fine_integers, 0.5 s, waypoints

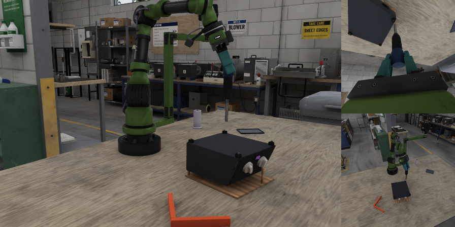R 346 72 326, 34 23 -91, -56 83 0, 34. Camera 821 -805 378, -62 76 -20, 77 64 0
34593,7208,32636,-8001,26180,1730,3430

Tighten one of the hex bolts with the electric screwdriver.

34707,6831,32180,-7787,26239,1689,92
